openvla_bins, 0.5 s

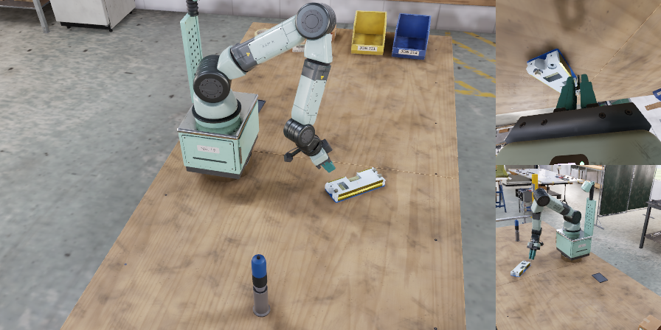R 273 3 1676, 52 47 71, -26 -71 66, 14. Camera 1183, -5 -76 -65

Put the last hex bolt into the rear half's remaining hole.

125 158 112 109 121 101 0
